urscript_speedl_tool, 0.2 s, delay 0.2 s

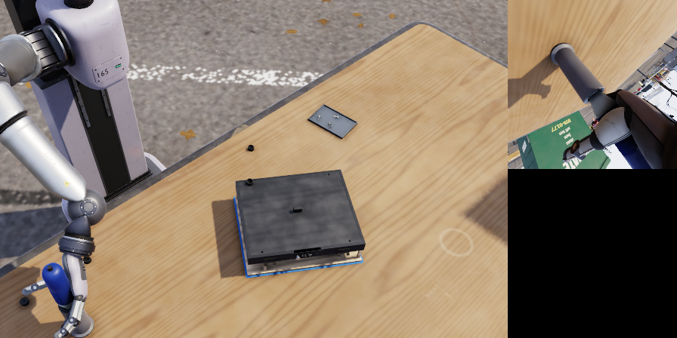R -369 901 415, -74 29 -60, 66 42 -62, 81, tips 13 -11 103, 18 89 104, 3 89 105, -10 90 102. Base. Camera 1788, 1 77 64, 100 -1 0

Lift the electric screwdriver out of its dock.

speedl(in_tool([0.000, 0.000, 0.000, 0.00, 0.00, 0.00]), a=5)
rq_move(0)
set_thumb([0.000, 0.000, 0.000])
set_index([0.000, 0.000, 0.000])
set_middle([0.000, 0.000, 0.000])
set_ring([0.000, 0.000, 0.000])
set_base([0.000, 0.000, 0.00])
